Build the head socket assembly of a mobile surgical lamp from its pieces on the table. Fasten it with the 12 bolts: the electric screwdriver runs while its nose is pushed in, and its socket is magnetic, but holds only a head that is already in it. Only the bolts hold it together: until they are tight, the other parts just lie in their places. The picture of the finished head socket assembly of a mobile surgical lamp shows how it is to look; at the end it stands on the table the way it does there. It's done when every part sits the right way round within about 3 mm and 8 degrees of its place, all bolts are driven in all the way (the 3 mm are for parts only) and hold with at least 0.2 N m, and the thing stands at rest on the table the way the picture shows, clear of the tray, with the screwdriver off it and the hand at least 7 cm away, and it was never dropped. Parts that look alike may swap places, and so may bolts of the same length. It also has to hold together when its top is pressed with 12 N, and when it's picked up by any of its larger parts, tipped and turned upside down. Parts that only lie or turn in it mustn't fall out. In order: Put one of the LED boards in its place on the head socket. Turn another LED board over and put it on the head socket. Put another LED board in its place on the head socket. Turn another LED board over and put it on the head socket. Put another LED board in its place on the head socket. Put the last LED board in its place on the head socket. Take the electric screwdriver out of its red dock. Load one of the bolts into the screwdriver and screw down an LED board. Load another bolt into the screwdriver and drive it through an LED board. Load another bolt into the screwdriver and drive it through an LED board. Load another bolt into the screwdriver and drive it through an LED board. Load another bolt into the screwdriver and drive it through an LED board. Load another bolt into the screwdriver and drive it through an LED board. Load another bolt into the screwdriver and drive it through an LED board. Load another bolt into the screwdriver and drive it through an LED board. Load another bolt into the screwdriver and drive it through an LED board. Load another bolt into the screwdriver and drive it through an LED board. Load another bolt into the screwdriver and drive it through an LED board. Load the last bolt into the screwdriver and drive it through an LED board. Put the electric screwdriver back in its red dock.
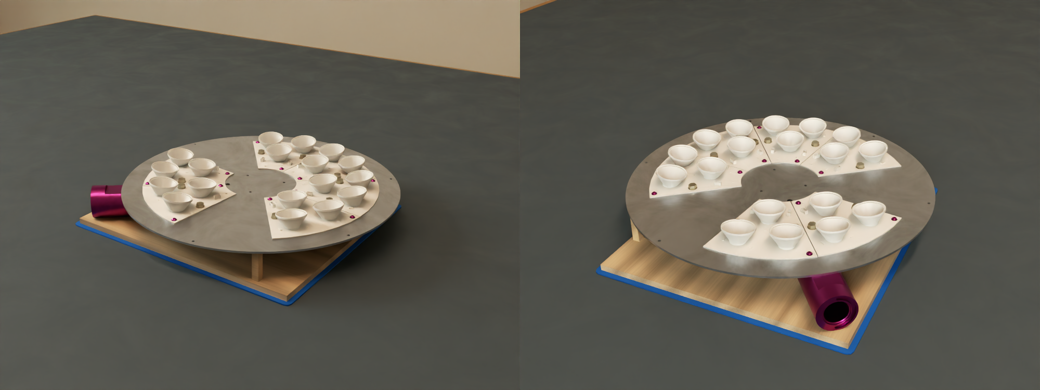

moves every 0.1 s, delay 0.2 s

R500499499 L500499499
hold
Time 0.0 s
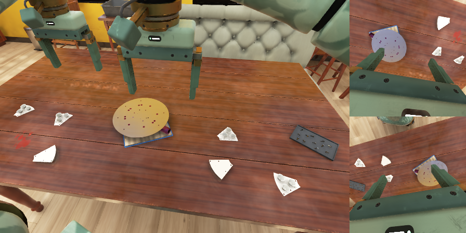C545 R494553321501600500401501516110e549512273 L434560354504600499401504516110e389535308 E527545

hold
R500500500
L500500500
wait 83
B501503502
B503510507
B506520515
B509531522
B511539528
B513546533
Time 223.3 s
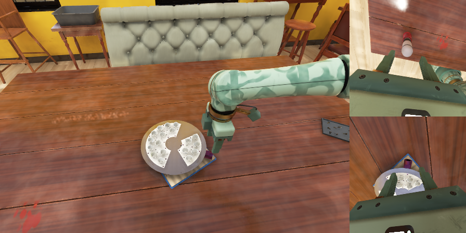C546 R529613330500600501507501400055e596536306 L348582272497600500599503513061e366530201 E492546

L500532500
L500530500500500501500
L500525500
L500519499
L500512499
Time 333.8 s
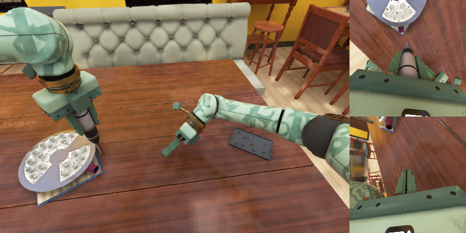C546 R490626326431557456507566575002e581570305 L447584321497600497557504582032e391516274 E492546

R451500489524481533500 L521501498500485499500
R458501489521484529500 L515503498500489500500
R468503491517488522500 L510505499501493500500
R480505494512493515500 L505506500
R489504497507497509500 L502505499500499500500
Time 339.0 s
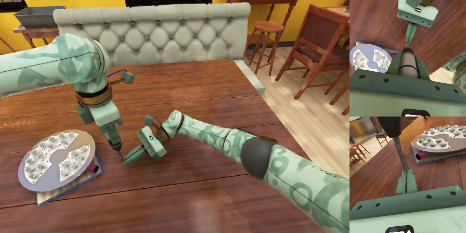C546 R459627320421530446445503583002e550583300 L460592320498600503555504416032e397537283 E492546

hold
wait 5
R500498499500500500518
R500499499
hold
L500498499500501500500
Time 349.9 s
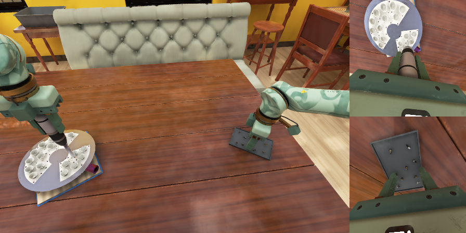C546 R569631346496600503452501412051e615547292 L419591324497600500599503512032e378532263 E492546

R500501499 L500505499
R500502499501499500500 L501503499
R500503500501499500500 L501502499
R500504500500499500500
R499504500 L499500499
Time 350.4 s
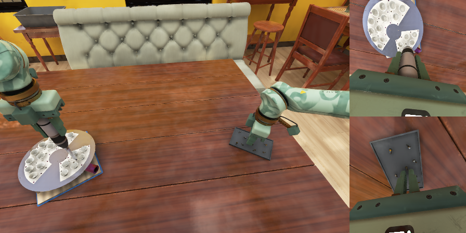C546 R569632346496600503453501412008e615547292 L418594324497600500599503512032e378534263 E492546

R500503500 L500499499
R500502500
L502498499
L502498501
R500500499 L500499501
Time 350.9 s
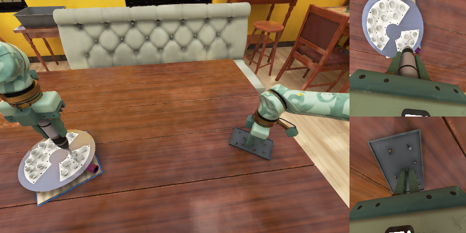C546 R569634346496600503454501411008e614548293 L419595324497600500599503512032e378535263 E492546

L499499500
L498499499501499500500
L499498498
L500499498
L501499499
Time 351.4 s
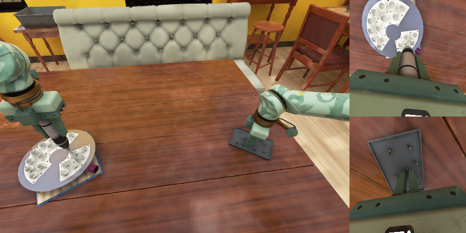C546 R569634346496600503454501411007e614548293 L418595324497600500599503513032e378535263 E492546

L501499500
hold
hold
hold
hold
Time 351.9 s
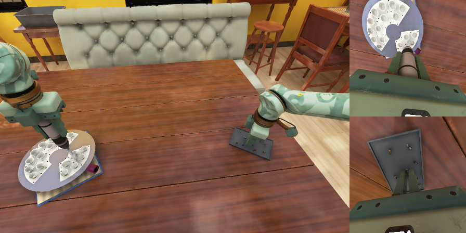C546 R569634346496600503454501411007e614548293 L419595324496600501599503513032e378535263 E492546

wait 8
R500500499500500500503
R500500499500500500503
R500500499500500500497
hold
hold
hold
hold
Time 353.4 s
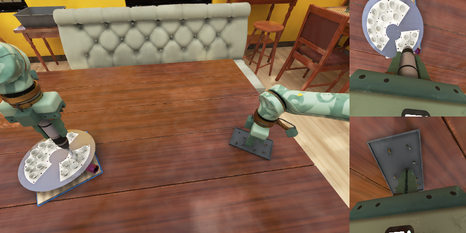C546 R569634346496600503454501411003e614548293 L419595324496600501599503513032e378535263 E492546

hold
L501500499
L501501499
R500500499500500500495 L500502499
L500502499
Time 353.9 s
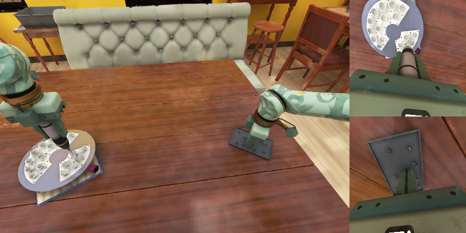C546 R569634346496600503454501411003e614548293 L419596324496600501599503513032e378535263 E492546

L500503499
R500500500 L499504500
L499504500
L500504499
hold
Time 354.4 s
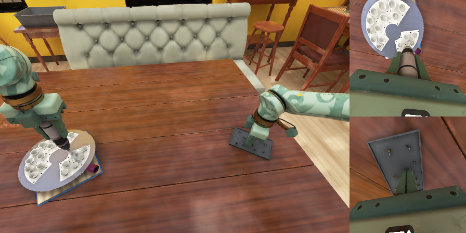C546 R569634346496600503454501411002e614549293 L418597324497600501599503513032e377535263 E492546

L501503500
L500503500
hold
L499504500
hold
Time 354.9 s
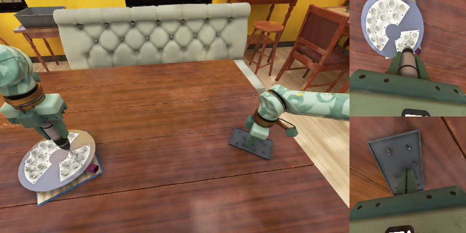C546 R569634346496600503454501411002e614549293 L419597324496600500599504513032e378535263 E492546

L500503499
L500503499
hold
hold
L500504500
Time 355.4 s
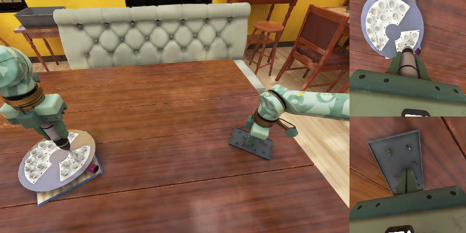C546 R569634346496600503454501411002e614549293 L419597324496600501599504513032e377536263 E492546

hold
hold
hold
hold
hold
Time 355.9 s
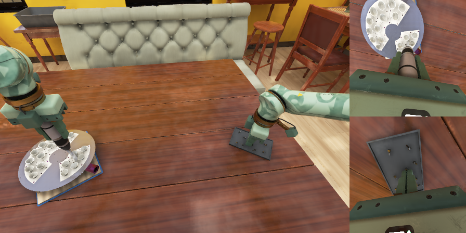C546 R569634346496600503454501411002e614549293 L419597324496600500599504513032e378536263 E492546

L500504499
hold
hold
hold
hold
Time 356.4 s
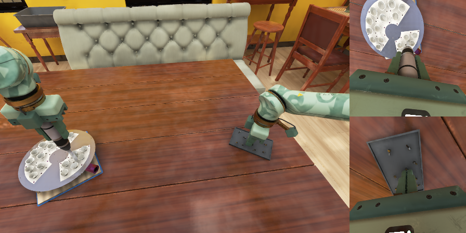C546 R569634346496600503454501411002e614549293 L419597324496600501599504513032e378536263 E492546

hold
hold
hold
hold
hold
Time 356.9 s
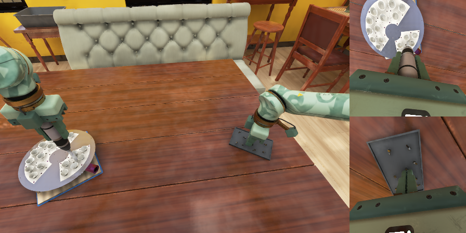C546 R569634346496600503454501411002e614549293 L419597324496600501599504513032e377536263 E492546

hold
hold
hold
hold
hold
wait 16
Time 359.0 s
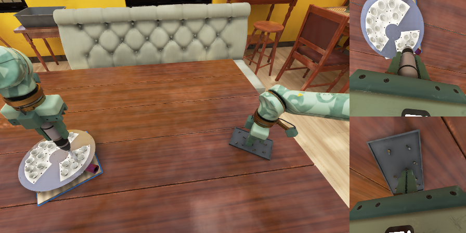C546 R569634346496600503454501411002e614549293 L419597324496600501599504513032e378536263 E492546

hold
hold
hold
hold
hold
hold
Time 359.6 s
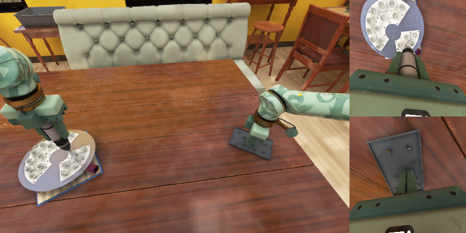C546 R569634346496600503454501411002e614549293 L419597324496600501599504513032e378536263 E492546

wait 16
R500499500
R500496500500499500500
R497491499500496501500 L500502499
R490487498500489503500 L500500499
R481486497499480506500e498492503 L500498499
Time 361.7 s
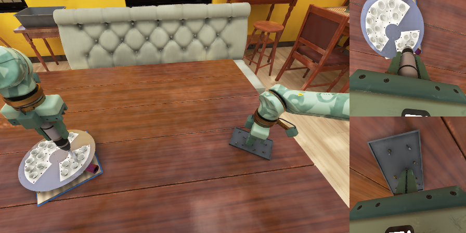C546 R569634346496600503454501411002e614548293 L419597324496600501599504513032e378536263 E492546

R470488494499469509500 L500495499
R461491491500459511500 L501492499
R455495489501453514500 L503487499500498500500
R452498488503450517500 L506485499500495500500
R451499489506450519500 L510485499500491500500
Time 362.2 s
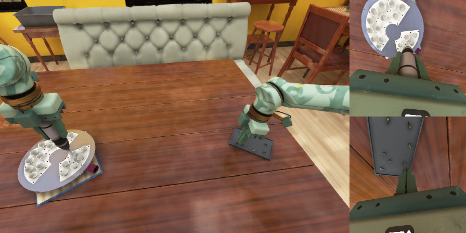C546 R556627342483599497499497400002e613546295 L419596324496600501599503513032e378535262 E492546

R451498489508451520500 L513484499500487500500e506485505
R451497488510452522500 L517483498500484500500
R450497488513454524500 L520483497500482500500
R451499488515456525500 L521487497500481500500
R451498488517457526500 L523489498500481500500
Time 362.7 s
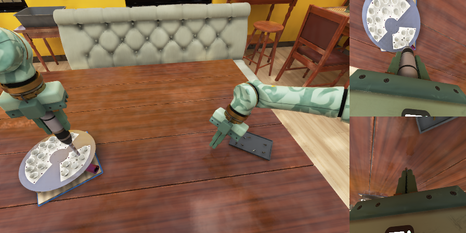C546 R528627335458588479581526448002e600554302 L425588324496600500593504536032e381528266 E492546

R452497488519458527500 L524493497499481500500
R453497489520461528500 L525496497500481500500
R454498489522463530500 L525498497500482500500
R454498490523465531500 L526499497500482499500
R455497490525468531500 L526499497500481499500
